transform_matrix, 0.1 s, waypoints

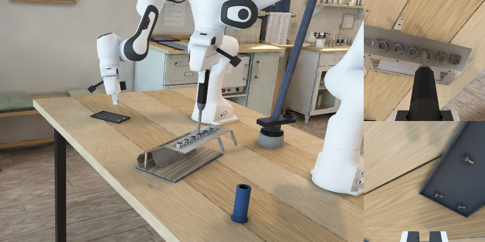R 478 -463 91, -7 28 -96, -53 -83 -20, 10. L 435 82 318, 1 -1 -100, 81 58 0, 28. Camera 1229 1119 595, -54 -78 -31, -83 55 8
right matrix: 0.847 -0.527 -0.071 0.478 -0.491 -0.825 0.279 -0.463 -0.206 -0.201 -0.958 0.091; gripper: 0.010
left matrix: -0.583 0.812 0.006 0.435 0.812 0.583 -0.010 0.082 -0.011 0.000 -1.000 0.318; gripper: 0.028

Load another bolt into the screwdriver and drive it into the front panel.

right matrix: 0.999 -0.003 -0.035 0.485 0.001 -0.992 0.129 -0.496 -0.035 -0.129 -0.991 0.080
left matrix: -0.578 0.816 -0.004 0.435 0.816 0.578 -0.003 0.081 -0.001 -0.005 -1.000 0.319; gripper: 0.000
